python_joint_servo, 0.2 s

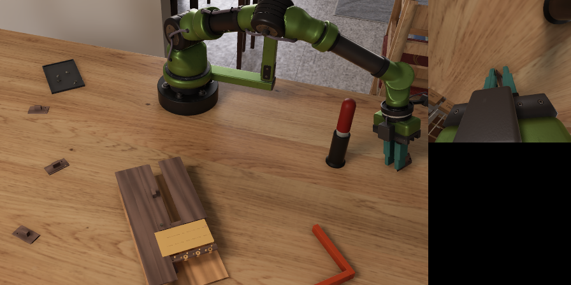R joints -57 58 42 75 -71 62 132, 118 566 25, 16 21 -96, -58 -77 -26, 17. Camera 1050 395 856, -70 -21 -68, -29 96 1
arm.servo_j([-0.996, 1.013, 0.730, 1.307, -1.248, 1.081, 2.308])
arm.gripper.move(0.017)

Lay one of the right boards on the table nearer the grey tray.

arm.servo_j([-0.996, 1.012, 0.730, 1.309, -1.247, 1.079, 2.309])
arm.gripper.move(0.000)
